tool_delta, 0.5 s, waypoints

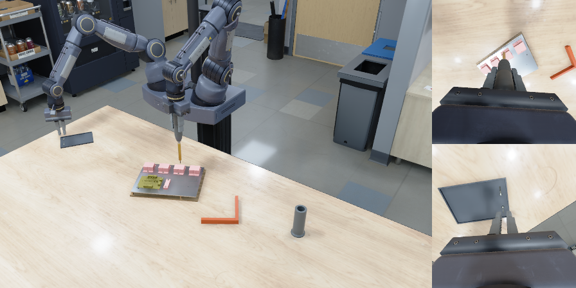R -737 964 1605, -4 100 -1, -96 -4 -27, 11. L -162 786 1335, -2 100 0, 68 1 -73, 31. Base. Camera 1007, -1 54 84, 100 2 0

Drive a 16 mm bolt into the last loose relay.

R506497525492500502500 L500501522500500500469 B500500500
